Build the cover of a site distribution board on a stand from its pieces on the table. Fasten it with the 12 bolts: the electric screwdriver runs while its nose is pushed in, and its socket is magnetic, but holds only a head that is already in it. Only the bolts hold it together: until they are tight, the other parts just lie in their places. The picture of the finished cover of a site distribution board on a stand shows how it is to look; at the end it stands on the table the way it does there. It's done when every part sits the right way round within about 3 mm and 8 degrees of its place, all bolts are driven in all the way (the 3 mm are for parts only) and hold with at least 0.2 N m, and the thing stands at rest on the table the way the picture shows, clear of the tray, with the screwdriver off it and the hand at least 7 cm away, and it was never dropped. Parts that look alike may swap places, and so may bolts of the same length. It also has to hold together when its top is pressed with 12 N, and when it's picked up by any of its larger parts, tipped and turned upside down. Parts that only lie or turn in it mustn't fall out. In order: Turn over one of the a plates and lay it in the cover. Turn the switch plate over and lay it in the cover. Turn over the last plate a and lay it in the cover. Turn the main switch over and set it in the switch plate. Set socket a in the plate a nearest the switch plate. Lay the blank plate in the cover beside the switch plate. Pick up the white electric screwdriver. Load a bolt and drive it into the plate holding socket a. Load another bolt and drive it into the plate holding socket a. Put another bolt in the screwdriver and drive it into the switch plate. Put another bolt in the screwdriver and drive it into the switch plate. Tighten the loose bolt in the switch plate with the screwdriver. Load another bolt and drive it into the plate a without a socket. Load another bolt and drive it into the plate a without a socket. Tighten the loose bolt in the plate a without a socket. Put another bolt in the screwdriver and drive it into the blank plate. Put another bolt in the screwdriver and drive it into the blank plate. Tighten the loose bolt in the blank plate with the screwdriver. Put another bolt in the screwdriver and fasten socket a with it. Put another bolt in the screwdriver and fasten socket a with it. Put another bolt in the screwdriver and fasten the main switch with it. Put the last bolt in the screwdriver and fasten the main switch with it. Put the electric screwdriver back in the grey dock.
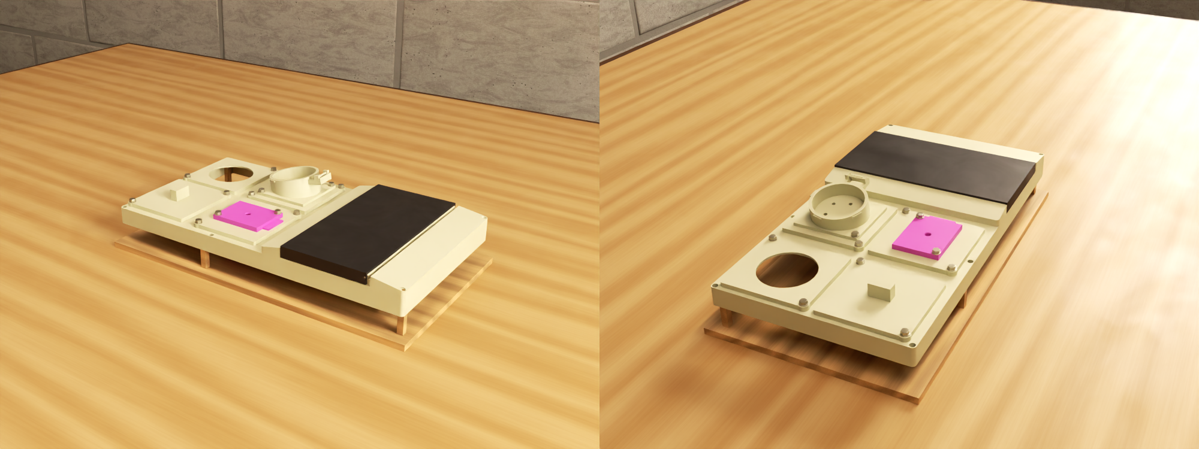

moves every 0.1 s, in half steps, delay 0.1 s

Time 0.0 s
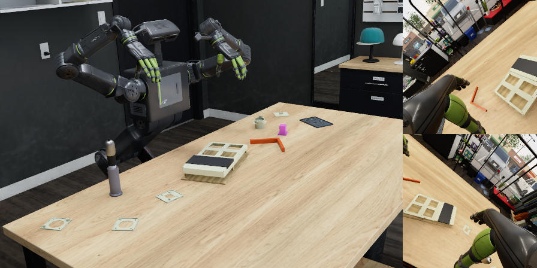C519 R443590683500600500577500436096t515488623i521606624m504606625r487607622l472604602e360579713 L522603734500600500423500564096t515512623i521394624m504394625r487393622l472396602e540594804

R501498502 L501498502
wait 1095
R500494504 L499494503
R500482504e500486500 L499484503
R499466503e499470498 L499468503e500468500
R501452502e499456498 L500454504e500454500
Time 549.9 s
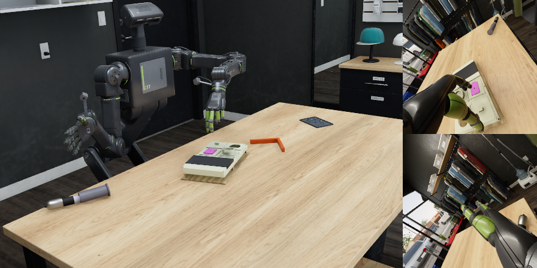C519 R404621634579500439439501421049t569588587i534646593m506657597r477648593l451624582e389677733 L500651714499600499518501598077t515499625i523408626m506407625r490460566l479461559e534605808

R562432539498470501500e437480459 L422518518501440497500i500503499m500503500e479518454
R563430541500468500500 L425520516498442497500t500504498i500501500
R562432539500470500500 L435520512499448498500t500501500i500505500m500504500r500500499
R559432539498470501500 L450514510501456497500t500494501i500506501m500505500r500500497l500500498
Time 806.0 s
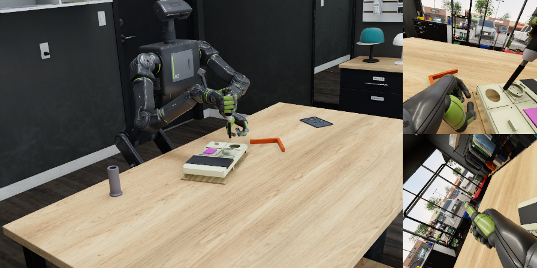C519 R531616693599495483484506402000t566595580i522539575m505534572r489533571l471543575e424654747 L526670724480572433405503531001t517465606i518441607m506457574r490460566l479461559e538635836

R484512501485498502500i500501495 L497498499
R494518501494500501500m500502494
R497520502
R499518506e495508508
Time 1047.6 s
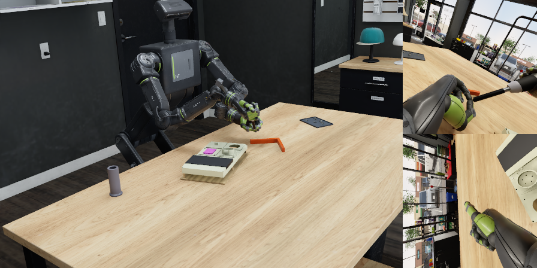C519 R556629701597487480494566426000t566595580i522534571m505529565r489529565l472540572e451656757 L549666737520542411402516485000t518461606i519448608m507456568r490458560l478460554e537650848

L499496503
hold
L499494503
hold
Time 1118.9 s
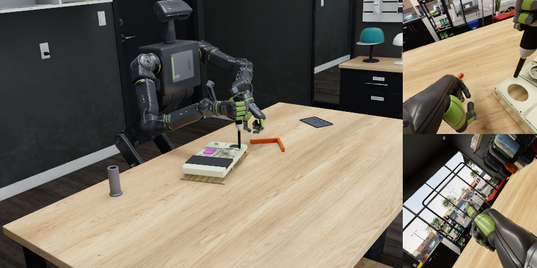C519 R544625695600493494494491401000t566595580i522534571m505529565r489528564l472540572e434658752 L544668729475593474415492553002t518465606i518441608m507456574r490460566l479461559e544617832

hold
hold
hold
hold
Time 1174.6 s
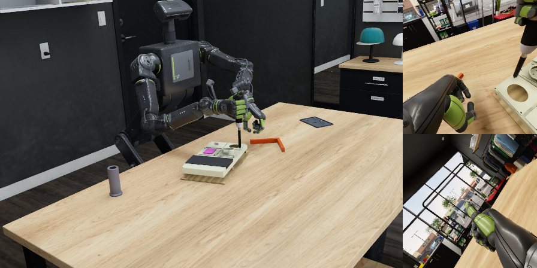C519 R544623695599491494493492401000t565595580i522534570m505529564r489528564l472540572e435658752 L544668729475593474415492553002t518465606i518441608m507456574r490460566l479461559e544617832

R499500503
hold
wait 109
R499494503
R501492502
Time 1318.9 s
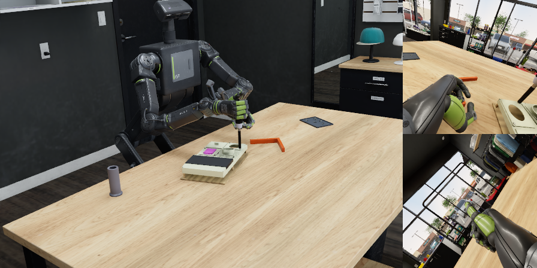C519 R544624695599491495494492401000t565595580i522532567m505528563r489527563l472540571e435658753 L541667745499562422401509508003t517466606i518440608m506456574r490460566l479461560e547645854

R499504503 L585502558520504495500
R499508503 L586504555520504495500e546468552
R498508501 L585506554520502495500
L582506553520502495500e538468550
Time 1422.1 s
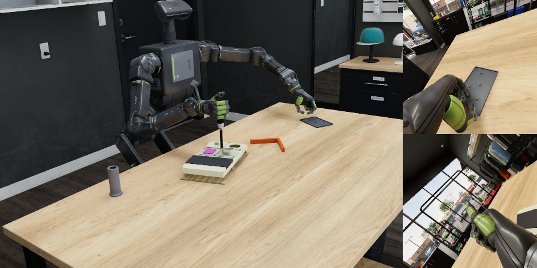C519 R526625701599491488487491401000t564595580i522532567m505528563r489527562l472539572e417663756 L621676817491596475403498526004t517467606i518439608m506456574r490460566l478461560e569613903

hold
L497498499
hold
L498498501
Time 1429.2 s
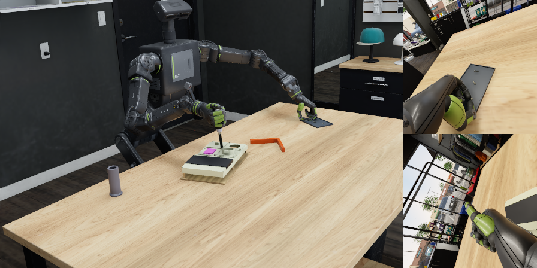C519 R522627683598488483487531406000t564595580i522531567m505528563r489527562l472539571e416654747 L622684813492596475404499528000t518463606i519444608m506456574r490460566l478461560e569616898

R498484497 Lt500498500i501505500
R498480497
R499478498 Lt500497501
R500478500e498484485 Lt500500499i500501499m500500499l501500499
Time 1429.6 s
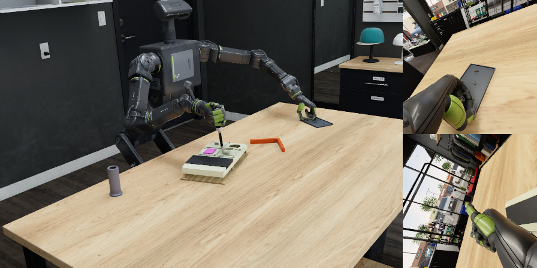C519 R521624682598488483487531406000t564595580i522531567m505528563r489527562l472539571e417652746 L622684813492596475404499528000t518462606i520448608m506456574r490460566l478461560e569616899

R501476502 Lt500499499i500502499m500500497r500500497l501500497
R501474502
R500474504501498502500 Li500503499m500500497r500500497l500500497
R498482504 Lm500500497r499500497
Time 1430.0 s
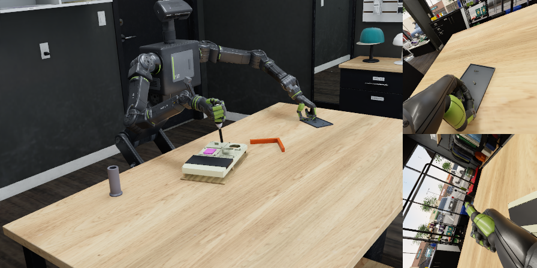C519 R522619682598488483487531406000t564595580i522531567m505528563r489527562l472539571e416649743 L622684813492596475404499528000t518462605i520449607m506456572r491460563l479461557e569616899

R498490504 L497502502m500500497l500499498
L497498502m500500497r500499498
L497492502l500499499
L498486501t500498499r500499499
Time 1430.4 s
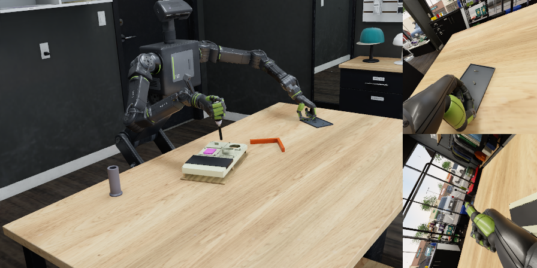C519 R522618682598488483488532406000t564595580i522531567m505528563r489527562l472539571e416649743 L622684813492597475404499528000t518462606i519449607m506456568r490459560l479460555e569616899

L499480503
R498496501 L499478503
L498478501
L498482501
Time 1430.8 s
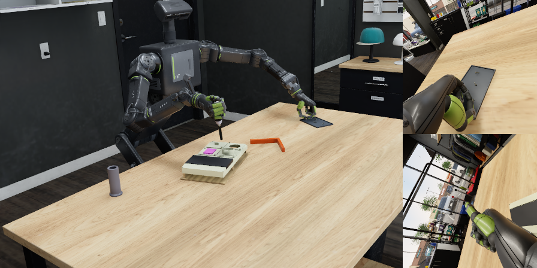C519 R522618682598488483488531406000t564595580i522531567m505528563r489527562l472539571e416649743 L622681813492597475404499528000t518462606i519449608m507456567r490459560l478460555e570615900

L498488501
hold
hold
hold
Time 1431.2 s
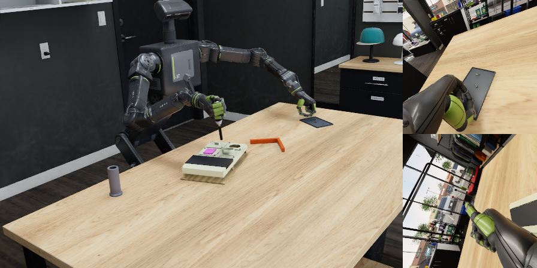C519 R522618682598488483488531406000t564595580i522531567m505528563r489527562l472539571e416649743 L622679813492597475404499528000t518462606i519449608m507456567r490459560l478460555e570614900

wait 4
R499496503
R509494504503498498500 L492498495497500499500
R521490504508496498500 L484496489496500500500
R543486504515494493500 L471494476493500500500
R561482504521492489500 L459494464489498502500
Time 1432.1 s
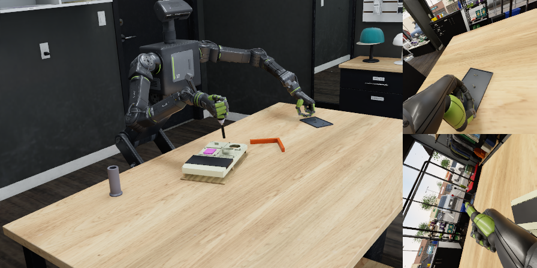C519 R525617682598487485490535407000t564595580i522531567m505528563r489527562l472539571e418648742 L620678811492596473404499528000t518462606i519449608m507456567r490459560l478459555e570615900

R580478507529488487500 L446494454488498503500e501506486
R585474509531486486500 L440492448485498502500
R581476509529486487500 L438486442482498502500
R568482508526488489500e561472496 L440486441482496502500
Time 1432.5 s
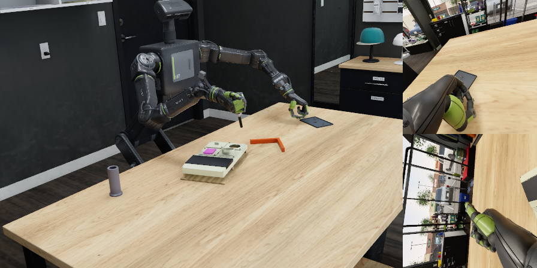C519 R545612684597477491506556418000t564595580i522532566m505528563r489527562l472539571e438644741 L606677798491592462404501526000t518462606i519449608m507456567r490459560l478459555e569617897

R546488507519492493500 L440488441483496503500
R526490505511496495500 L440490441483498503500e496518467
R511494503506498499500 L437490443483498503500
R501496502 L435490444482498502500
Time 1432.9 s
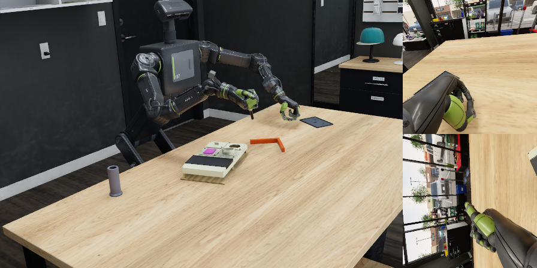C519 R553610685596474493512564424000t564595580i522532566m505528563r489527562l472539571e444641741 L595675786490587451403502524000t518462606i519449608m507456567r490459560l478459555e569621892

L435492444482498502500
L433492440483498503500e489528455
L435492439483496503500
L433492438482496502500
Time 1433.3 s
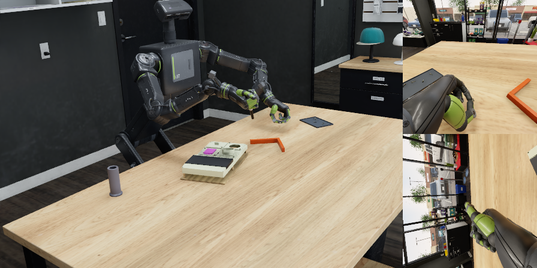C519 R553610685596474493512564424000t564595580i522532566m505528563r489527562l472539571e445641741 L581673772489580441402503522000t518462606i519449607m507456567r490459560l478459555e567627884

L435492439482498502500e479528447
L437490440482498502500
L438488442483498503500
L438488444485498502500e471526445
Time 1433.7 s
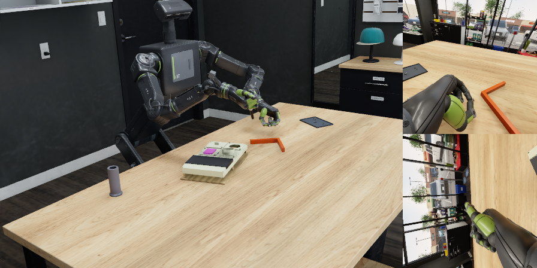C519 R553610685596474493512564424000t564595580i522532566m505528563r489527562l472539571e445641741 L567671758490571430402505519000t518462606i519449607m507456567r490459560l478460555e562633873

L438490444482496502500
L440492445482496502500
L449492451485498502500e466520453
L458492458487498501500
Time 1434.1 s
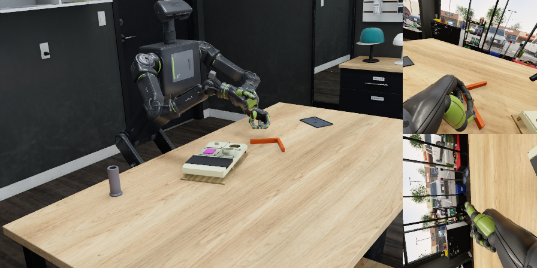C519 R552610685596474493512564424000t564595580i522532566m505528563r489527562l472539571e445641741 L553669743490561421401505516000t518462606i519449607m507456567r490459560l478459555e553641859

L472494473491498501500
L482496485494500501500
L492496495
hold
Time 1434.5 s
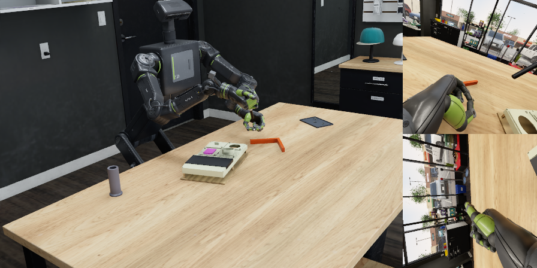C519 R552610685596474493512564424000t564595580i522532566m505528563r489527562l472539571e445641741 L549668739490557419401505516000t518462606i519449607m507456567r490459560l478459555e550642855

hold
Lt499498499
hold
hold
L499496503
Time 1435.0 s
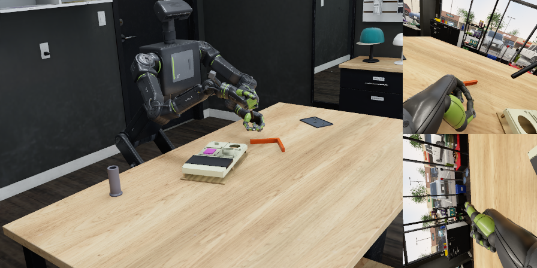C519 R552610685596474493512564424000t564595580i522532566m505528563r489527562l472539571e445641741 L549668739490557418401505516000t517462606i519449608m507456567r490459560l478460555e550643855

hold
hold
hold
hold
Lt500498499
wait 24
R499498506
R500502512500498500500 L501494502502504503500
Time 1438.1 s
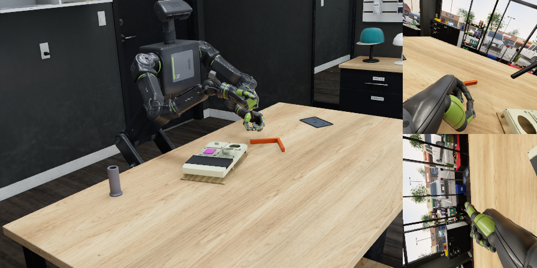C519 R552611685596474493512564424000t564595580i522532566m505528563r489527562l472539571e444641741 L549668739490557418401505516000t517462606i519449608m507456567r490459560l478459555e550643855

R501510521501498497500 L501494502504510507500
R502520534500496496500 L504492502506516510500
R507530545500494496500 L506492501506520513500e526468508
R511536552499494494500 L504490500506522513500
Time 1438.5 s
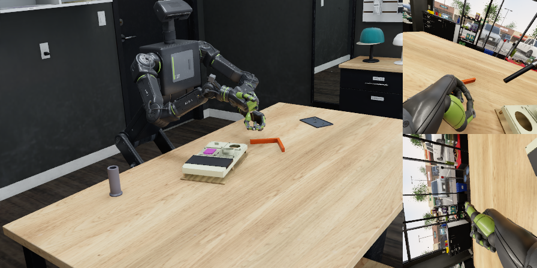C519 R553615691596471496516563424000t564595580i522532566m505528563r489527562l472539571e443646744 L549667738477559423404497526000t517462606i519449608m507456567r490459560l478459555e554638857

R512538554499494494500 L503492501505518511500
R510536550500494496500 L503494501505512509500
R507528542 L501494502503508505500
R504518530499498498500e498516515
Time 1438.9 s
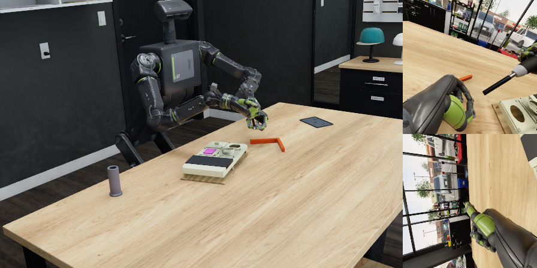C519 R555624702595467499521562424000t564595580i522532566m505528563r489527562l472539571e442654751 L549666738465560427407490536000t517462606i519449608m507456567r490459560l478459555e557634857

R503510520
R500506512 Lt501498499
R500502507
hold
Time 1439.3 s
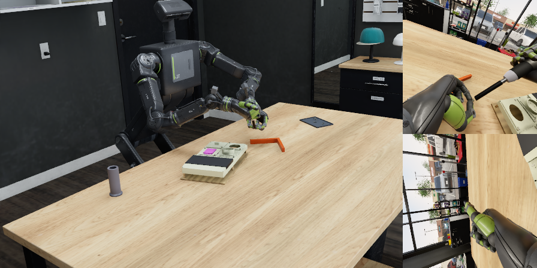C519 R556626704594467500522561424000t564595580i522532566m505528563r489527562l472539571e442656752 L549666738465560428407490536000t518462606i519449608m507456567r490459560l478459555e557633857

R500496504
hold
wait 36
Lt500498500
hold
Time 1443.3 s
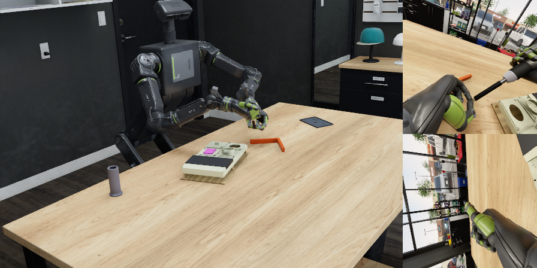C519 R556626704594467500522561424000t564595580i522532566m505528563r489527562l472539571e442656752 L549666738465560428407490536000t518462606i519449608m507456567r490459560l478459555e557633857

hold
hold
hold
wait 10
L499496503499496498500
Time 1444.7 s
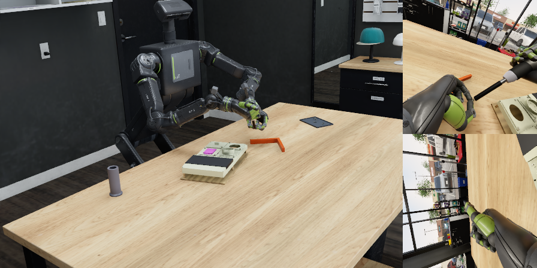C519 R556626704594467500522561424000t564595580i522532566m505528563r489527562l472539571e442656752 L549666738465560428407490536000t518462606i519449608m507456567r490459560l478459555e557633857

L499496503496492498500
L498496501495492496500
L498496501494492494500
hold
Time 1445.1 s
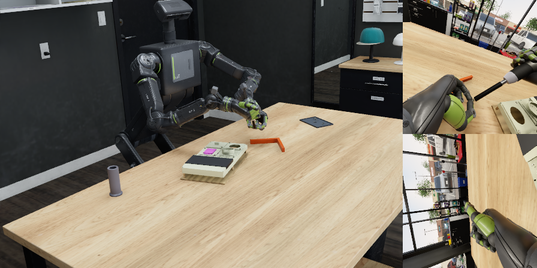C519 R556626704594467500522561424000t564595580i522532566m505528563r489527562l472539571e442656752 L549666738470559425405493532000t518462606i519449608m507456567r490459560l478459555e555636857

L500496500499498498500
hold
hold
L498496501t500498499
